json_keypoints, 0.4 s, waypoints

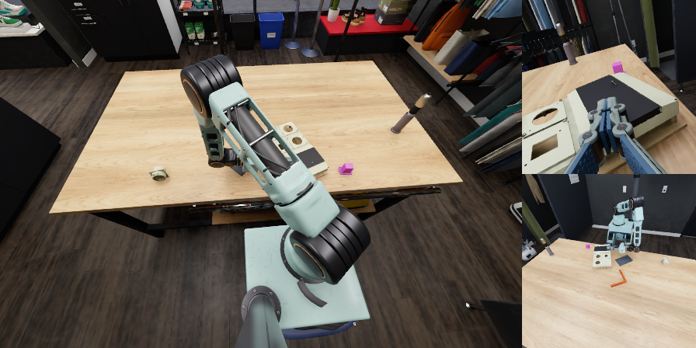R 386 -16 832, -1 -98 -20, -100 1 0, 0. Base. Camera -14 129 1429, 50 -5 -87, -9 -100 0
{"arm": {"points": [387.2, 102.0, 855.1, 396.3, -15.8, 831.6, 376.3, -15.6, 831.6]}, "base": [0.0, 0.0, 0.000]}

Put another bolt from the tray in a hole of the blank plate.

{"arm": {"points": [385.5, 101.5, 854.2, 402.2, -16.3, 831.5, 369.2, -16.4, 831.5]}, "base": [0.0, 0.4, 0.000]}
